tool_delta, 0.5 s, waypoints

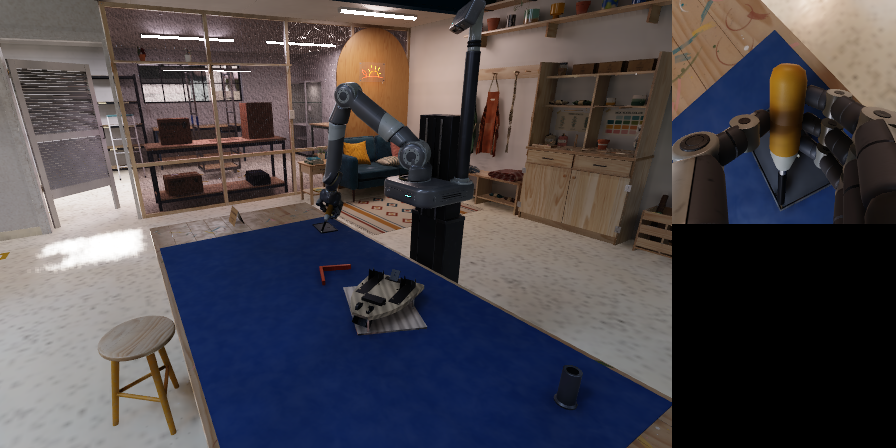R -50 601 1940, -9 80 59, 95 24 -18, 28, tips 0 -25 174, 30 27 178, 0 27 178, -30 27 178. Base. Camera 690, -1 33 94, 100 2 0

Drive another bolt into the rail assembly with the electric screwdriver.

R501499495515499500485t500524489i500486496m500486495r500486495
